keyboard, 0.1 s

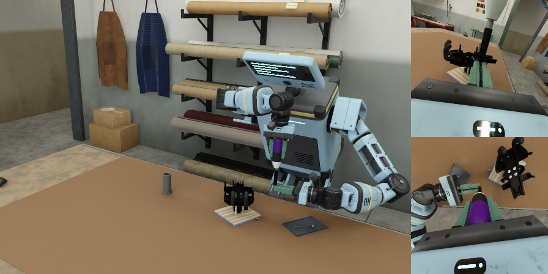R 284 545 1448, -1 100 -3, -95 0 31, 34. L 294 684 1446, -92 -1 39, 39 0 92, 4. Base. Camera 822, 0 31 95, 100 -2 0

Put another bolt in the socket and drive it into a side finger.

R> r2 x34 L> z11
